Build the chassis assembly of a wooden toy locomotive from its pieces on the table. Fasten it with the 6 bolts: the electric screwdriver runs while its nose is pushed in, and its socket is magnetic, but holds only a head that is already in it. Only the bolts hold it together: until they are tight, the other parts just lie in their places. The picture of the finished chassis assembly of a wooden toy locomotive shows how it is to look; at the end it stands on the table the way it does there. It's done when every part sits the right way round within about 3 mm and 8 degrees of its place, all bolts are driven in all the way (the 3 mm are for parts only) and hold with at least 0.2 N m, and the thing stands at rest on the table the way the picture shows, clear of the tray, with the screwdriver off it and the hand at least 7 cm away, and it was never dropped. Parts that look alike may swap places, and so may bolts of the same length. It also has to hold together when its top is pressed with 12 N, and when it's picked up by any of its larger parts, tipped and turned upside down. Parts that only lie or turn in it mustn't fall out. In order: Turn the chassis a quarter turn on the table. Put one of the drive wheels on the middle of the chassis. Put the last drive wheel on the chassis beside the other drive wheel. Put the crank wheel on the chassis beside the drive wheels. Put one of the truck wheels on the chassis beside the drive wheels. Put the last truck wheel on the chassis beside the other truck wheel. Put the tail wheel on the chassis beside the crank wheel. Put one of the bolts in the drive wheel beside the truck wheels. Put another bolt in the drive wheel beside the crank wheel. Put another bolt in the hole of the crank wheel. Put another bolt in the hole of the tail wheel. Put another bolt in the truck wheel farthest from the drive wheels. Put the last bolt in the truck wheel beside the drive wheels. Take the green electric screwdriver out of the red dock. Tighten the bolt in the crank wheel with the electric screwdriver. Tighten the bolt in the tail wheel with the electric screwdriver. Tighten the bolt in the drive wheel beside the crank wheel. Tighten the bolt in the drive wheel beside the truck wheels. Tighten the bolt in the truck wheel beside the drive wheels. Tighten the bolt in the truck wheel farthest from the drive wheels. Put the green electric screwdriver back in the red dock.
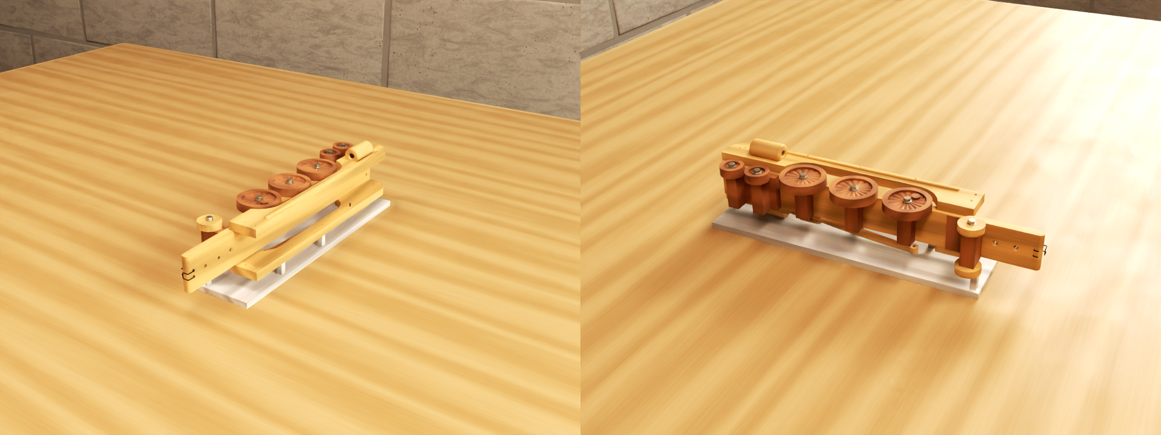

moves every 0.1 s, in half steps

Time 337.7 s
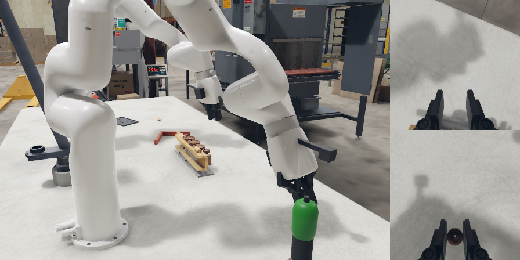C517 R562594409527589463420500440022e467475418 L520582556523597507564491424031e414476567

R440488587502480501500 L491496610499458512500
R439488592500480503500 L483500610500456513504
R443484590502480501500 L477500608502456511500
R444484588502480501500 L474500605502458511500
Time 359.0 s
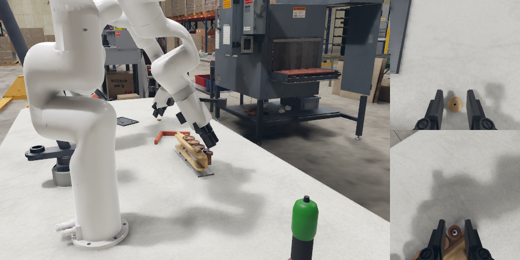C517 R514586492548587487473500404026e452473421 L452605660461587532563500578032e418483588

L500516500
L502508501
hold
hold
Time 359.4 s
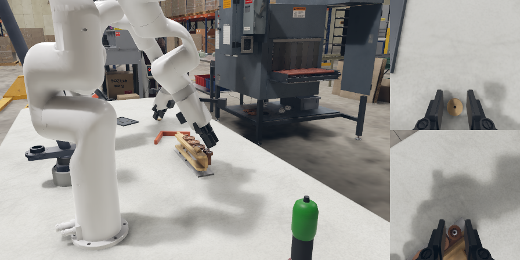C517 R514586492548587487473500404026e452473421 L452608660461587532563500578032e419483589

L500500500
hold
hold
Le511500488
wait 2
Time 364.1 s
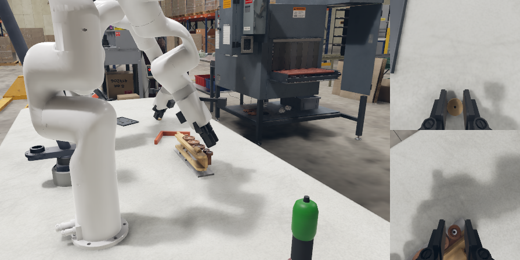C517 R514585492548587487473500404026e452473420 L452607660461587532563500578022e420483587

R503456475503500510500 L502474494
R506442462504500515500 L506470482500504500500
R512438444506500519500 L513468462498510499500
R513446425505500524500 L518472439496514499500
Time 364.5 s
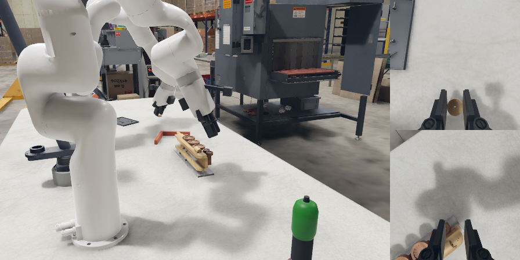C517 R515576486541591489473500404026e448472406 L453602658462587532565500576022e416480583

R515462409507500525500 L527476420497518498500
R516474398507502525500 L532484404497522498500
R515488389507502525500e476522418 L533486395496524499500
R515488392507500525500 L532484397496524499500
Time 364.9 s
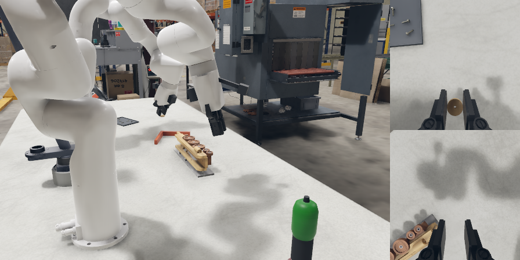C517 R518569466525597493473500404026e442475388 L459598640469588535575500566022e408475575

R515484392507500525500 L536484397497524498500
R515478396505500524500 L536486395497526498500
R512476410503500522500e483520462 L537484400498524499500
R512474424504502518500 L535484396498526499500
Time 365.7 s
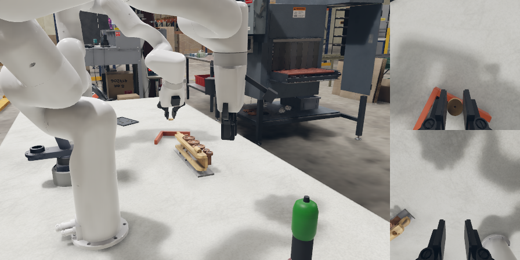C517 R522561435501600501473501404026e435481374 L473591596485589542594499535022e398472564

L536480397500526500500
L535480396503526500500
L532482399503524500500
L533484398502524501500
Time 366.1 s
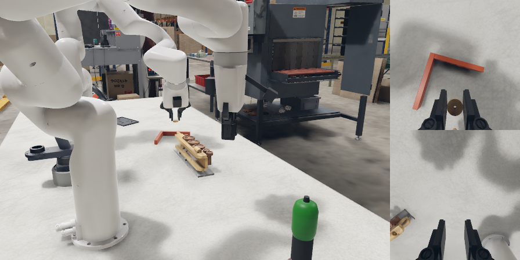C517 R522561435501600500473500404026e435481374 L481586572494589546599499515022e398472561

L537484393503524502500
L533488398504524501500
L531490401504524501500
L528494416504520501500
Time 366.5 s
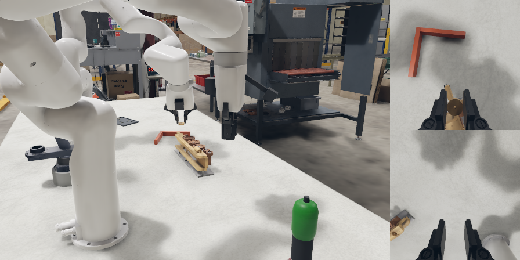C517 R522561435501600500473500404026e435481374 L487584553501588548600499499022e404474558

L523502435503516500500
L515506456503510500500
L508508476500506500500
L503508492
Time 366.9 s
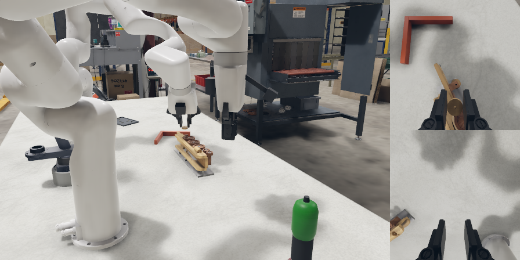C517 R522561435501600500473500404026e435481374 L491584541505587550599500489022e410475556

L503504500
L500502500500500500500
hold
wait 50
L499500504
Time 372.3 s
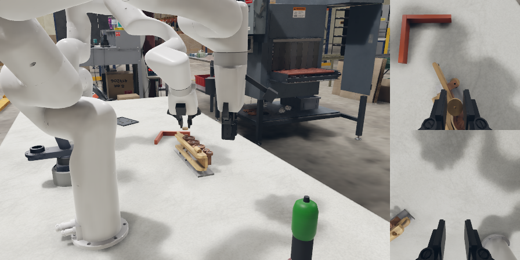C517 R522561435501600500473500404026e435481374 L492585540506587549599500489022e410475556

L500500510
L502502521
L503504530
L503508532
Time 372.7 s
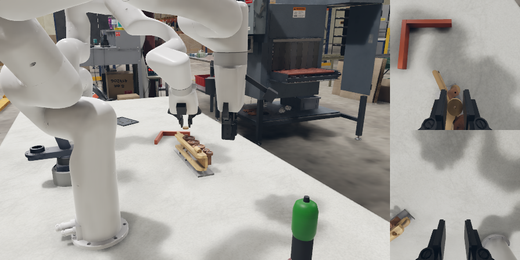C517 R522561435501600500473500404026e435481374 L492585545506587549599500489022e409475557

L504512525
L502520514
L501526508
L499524502
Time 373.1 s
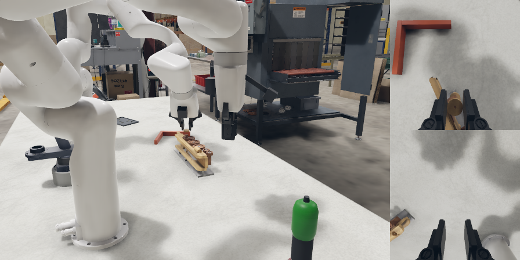C517 R522561435501600500473500404026e435481374 L493590548506587549599500489022e411476558

L500518500
L500512500
L500508500
hold
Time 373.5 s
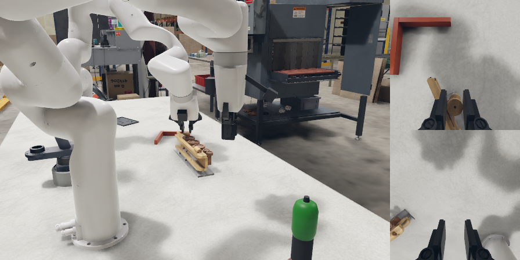C517 R522561435501600500473500404026e435481374 L492592548506587549599500489022e413476558

hold
hold
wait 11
L500502500
L500504500
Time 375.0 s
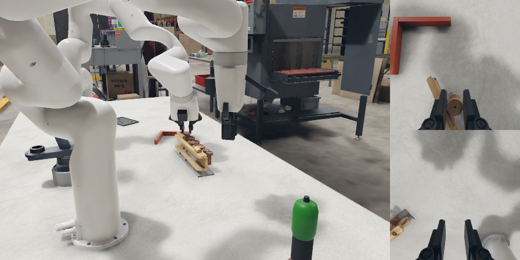C517 R522561435501600500473500404026e435481374 L493592548506587549599500489022e413476558

hold
L500502500
L499504502
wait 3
L500504500502500501500
hold
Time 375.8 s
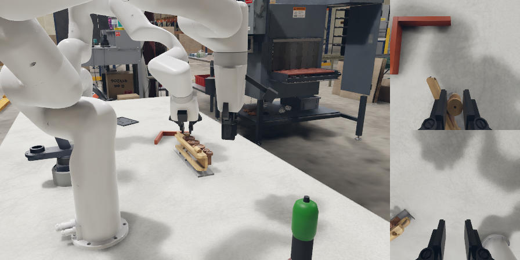C517 R522561435501600500473500404026e435481374 L493592548506587550599500489022e413476558

hold
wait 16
L499504502500500500514
L499504502500500500505
hold
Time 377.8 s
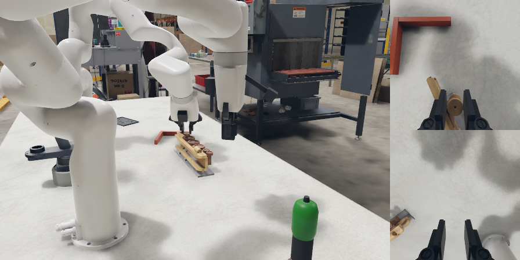C517 R522561435501600500473500404026e435481374 L493593548506587550599500489023e414476558

hold
hold
L500496500
L500494500
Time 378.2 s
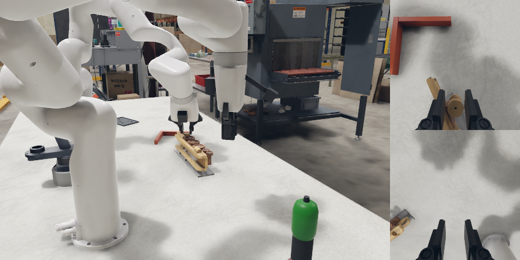C517 R522561435501600500473500404026e435481374 L492593548505586550599500489027e413476558

L501488498
L500484500
L501478498
L498480499
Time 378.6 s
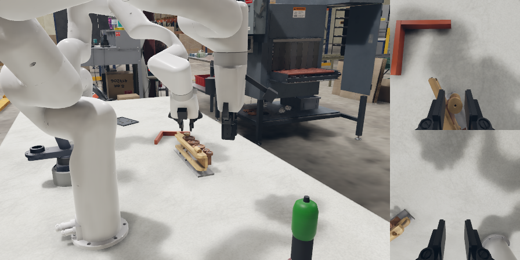C517 R522561435501600500473500404026e435481374 L492590548506586550599500489027e411476558

L500482500
L500488500
L500496500500500500500
hold
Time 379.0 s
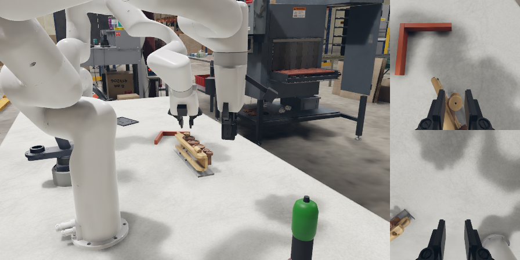C517 R522561435501600500473500404026e435481374 L492587548506587550599500489027e410475558

hold
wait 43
L500498503
L498496509
L497492520
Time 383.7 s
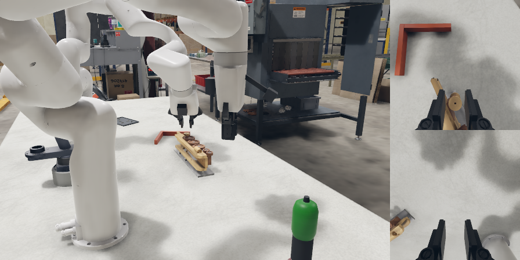C517 R522561435501600500473500404026e435481374 L492587548506586550599500488027e409475558

L495488541497500500500
L492484561
L485484584494500501500
L478486596494500501500
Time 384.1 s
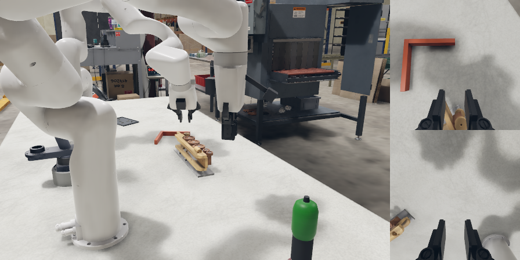C517 R522561435501600500473500404026e435481374 L490584560506588548599500488027e402473560

L473490604493500500500
L467494605494500501500
L461498603494500501500
L457500598494500501496
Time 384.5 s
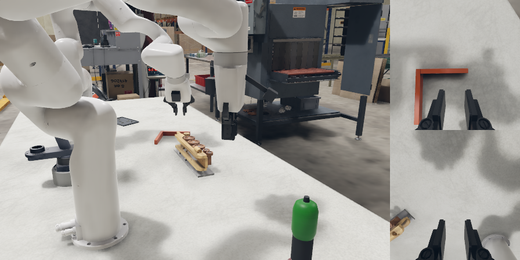C517 R522561435501600500473500404026e435481374 L484582582505590544599500488027e391472562

L450498600493500500500
L447494595493500500500e451502509
L440494595494498501506
L435498584494500501515
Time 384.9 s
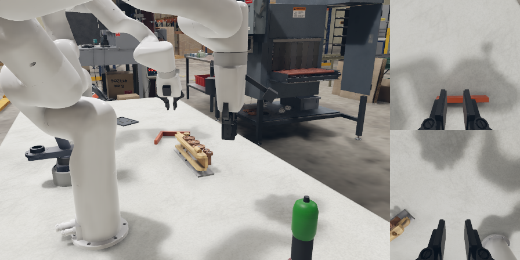C517 R522561435501600500473500404026e435481374 L473582602505592539599500489022e381472563

L428496581494500501500
L420494578494500501494
L416494567494500501500
L409494562494498501500
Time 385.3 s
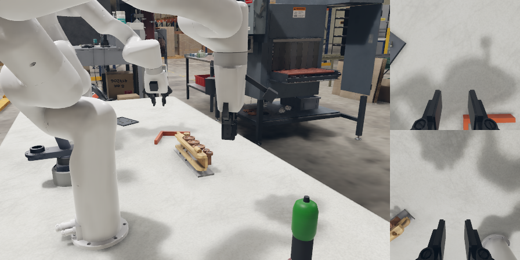C517 R522561435501600500473500404026e435481374 L457581618504593535599500488033e369474561

L404494556494500501500
L400494550494500501500
L399496545494500501500e435532467
L399496542496500502500
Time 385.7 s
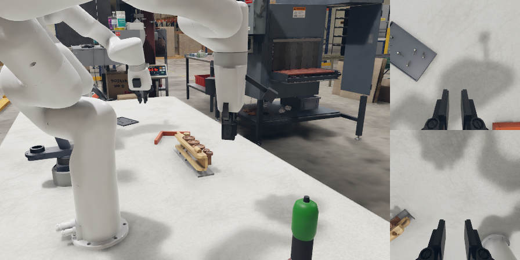C517 R522561435501600500473500404026e435481374 L436579629505595531599499488016e355480554

L399496535496500502500
L401494529494498501500
L411496523494498501500
L422498517496500502500
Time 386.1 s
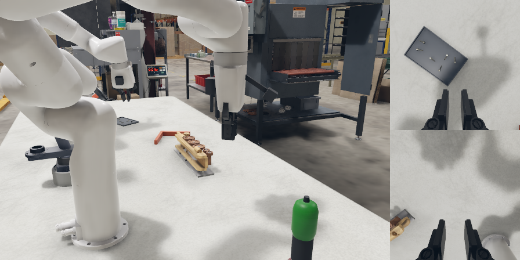C517 R522561435501600500473500404026e435481374 L416579636504596528599499488016e346488544

L444498511498500503500
L465496507e490514487
L485498504
hold
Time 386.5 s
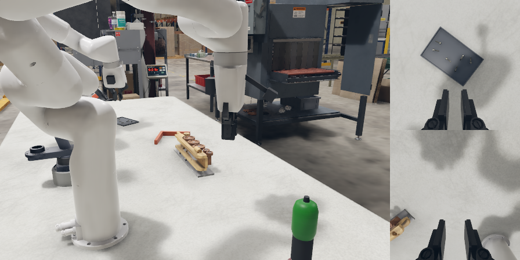C517 R522561435501600500473500404026e435481374 L408578637504596527599500488016e343491540

L500500500499500502500
hold
hold
hold
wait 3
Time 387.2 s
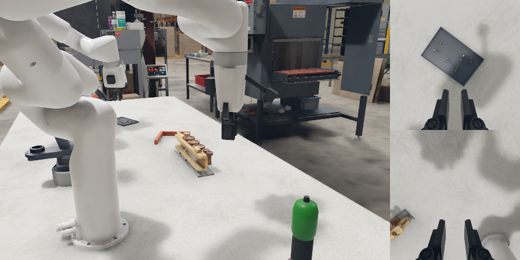C517 R522561435501600500473500404026e435481374 L408578637503596526599500488016e344491541

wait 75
L500502500500498500500
L499506504497492498500
L496514512495484496500
L493524522490470493500
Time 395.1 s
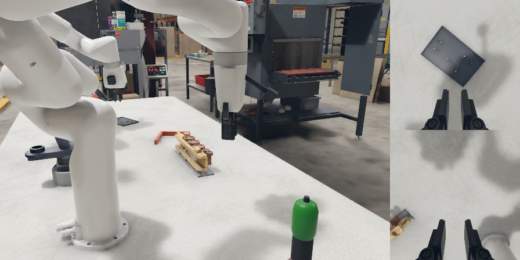C517 R522561435501600500473500404026e435481374 L407579638503597525600499492016e346488543

L490538527486456492500
L485548536482442491500
L485554541479436492500
L482554544480432493500
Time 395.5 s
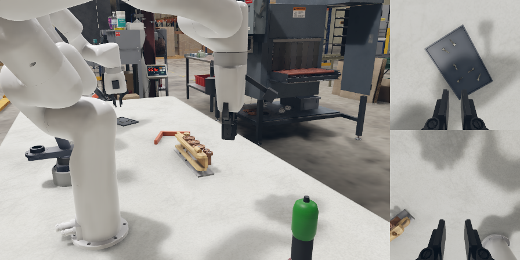C517 R522561435501600500473500404026e435481374 L405589646501599512594495533016e360477558

L485554541482436497500
L489548534486448499500
L494540525491462498500
L495528516496476499500
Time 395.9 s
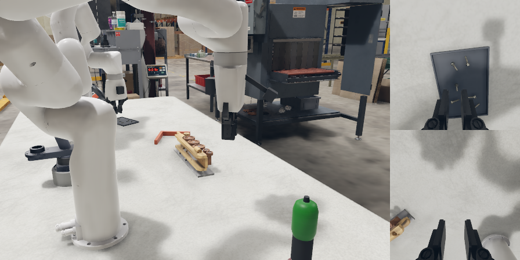C517 R522561435501600500473500404026e435481374 L402599653500600501575499567016e382473574

L497518508
L499506504502498501500
L500504500
hold
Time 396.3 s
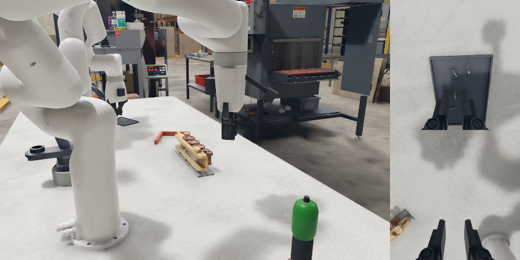C517 R522561435501600500473500404026e435481374 L402601654500600500571500570016e388473576

hold
hold
hold
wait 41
L500502500500500500495
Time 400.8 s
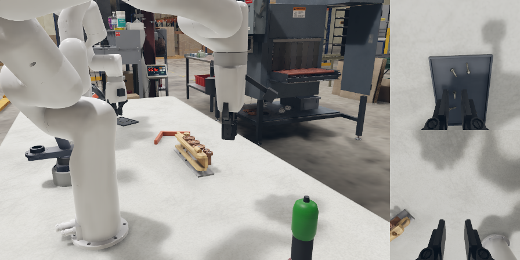C517 R522561435501600500473500404026e435481374 L402602654500600500571500570016e389473576

L500506500
L498514499500498500500
L498522499
L500526500498498499500
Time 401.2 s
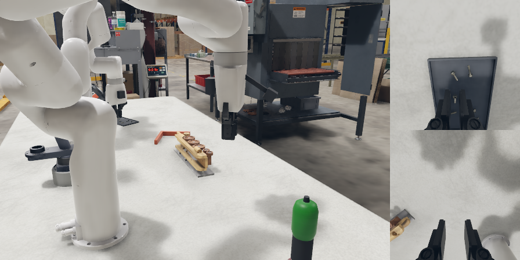C517 R522561435501600500473500404026e435481374 L402604654500600500571500571011e394473577

L500524500
L500518500
L498512499
L500506500
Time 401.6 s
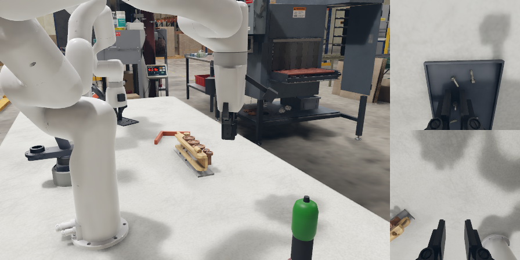C517 R522561435501600500473500404026e435481374 L402608654500600499570500571011e401475580

L500502500
hold
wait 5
L500502500
hold
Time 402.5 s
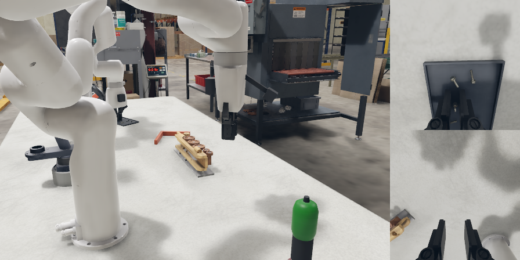C517 R522561435501600500473500404026e435481374 L402609654500600500570500571011e402475580

L500504500
hold
L500502500
L500502500
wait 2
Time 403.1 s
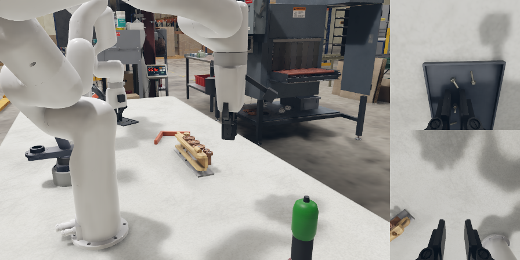C517 R522561435501600500473500404026e435481374 L402609654500600500570500571011e402475581

hold
hold
Le490498503
hold
hold
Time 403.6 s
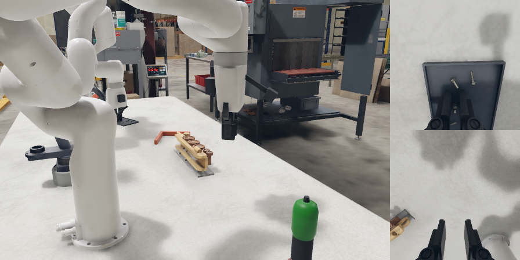C517 R522561435501600500473500404026e435481374 L402609654500600500570500571011e401475581

hold
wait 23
L500502500500500500495
hold
L500500500
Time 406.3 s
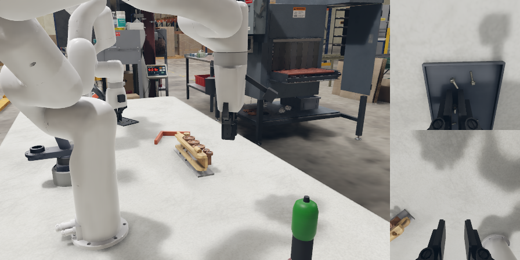C517 R522561435501600500473500404026e435481374 L402609654500600500570500571007e401475581

hold
hold
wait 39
L500498500
L500494500
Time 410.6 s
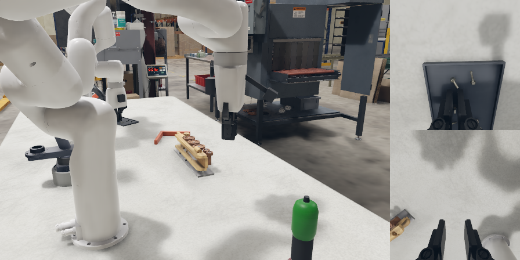C517 R522561435501600500473500404026e435481374 L402609654500600500570500571006e401475581

L504482498500504500500
L510468497497508500500
L522456494494520501500
L540450487489534504500
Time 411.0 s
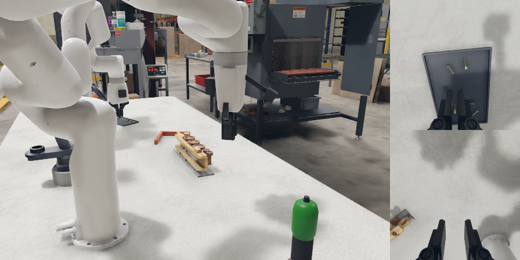C517 R522561435501600500473500404026e435481374 L405602652499600497577502563006e392473577

L557446480485548506500
L572444476481558506500
L580448470478564503500
L587452463474568501500
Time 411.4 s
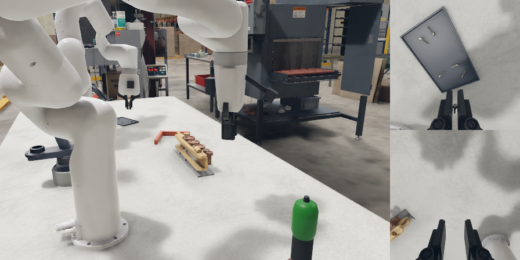C517 R522561435501600500473500404026e435481374 L420591647493599486596511525006e387472574

L592462456473570500500
L596472454470568497500
L599478451469568495500
L594482450469566492500
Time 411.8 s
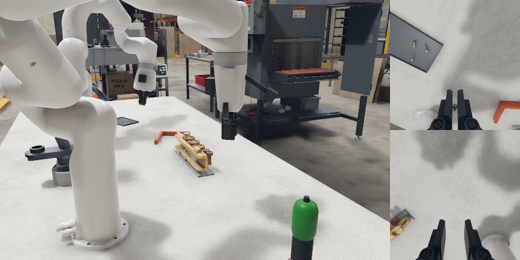C517 R522561435501600500473500404026e435481374 L439585638484595472596508475006e398473575

L593486445467566491500
L587492440466564489500
L585496439464562485500
L585498436463560483500
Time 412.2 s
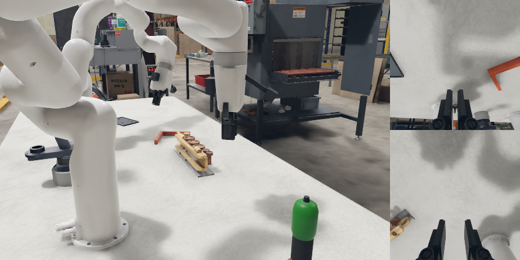C517 R522561435501600500473500404026e435481374 L457583626476588459575490434006e413477576

L585498429463560480500
L580500425461558479500
L576500424459556477500
L573500422459554475500
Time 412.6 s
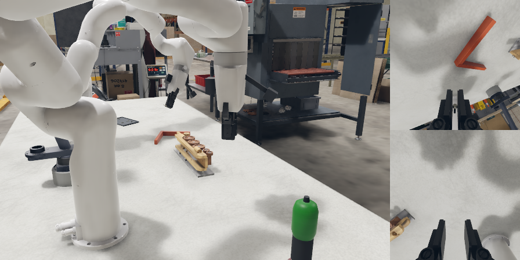C517 R522561435501600500473500404026e435481374 L473582610470580448538460417006e424482577

L571498418459552472500
L565498416459550472500
L562498409455550469500
L556496407455546469500
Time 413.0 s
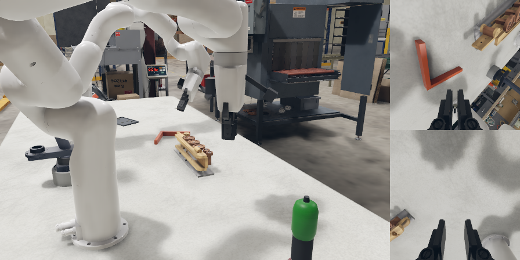C517 R522561435501600500473500404026e435481374 L486582594464571439501435424006e432488578

L550496405455544467500
L547496403453542465500
L540500403453540465500
L536500402453538463500
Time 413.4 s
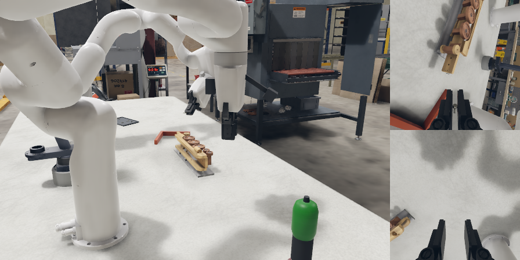C517 R522561435501600500473500404026e435481374 L496581571458556429459418460006e438494579

L533498398451536459500e525522493
L529500397451534459500
L526500395451532459500
L521500394451528459500
